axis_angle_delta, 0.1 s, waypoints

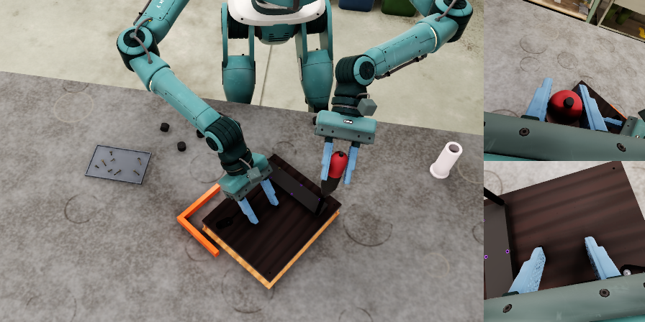R 648 -137 826, 47 38 -80, 63 -78 0, 56. L 680 -5 1005, 80 -26 -54, -26 -96 7, 34. Base. Camera 1154 -239 1830, -54 6 -84, 10 100 0

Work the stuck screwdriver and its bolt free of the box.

right position: -0.2 -0.6 -1.9; rotation: -0.71 0.69 -0.14 2.3
left position: -0.2 -0.2 -0.2; rotation: 0.98 -0.19 -0.11 1.1; gripper: 1.0
base: 0.0 0.0 0.0
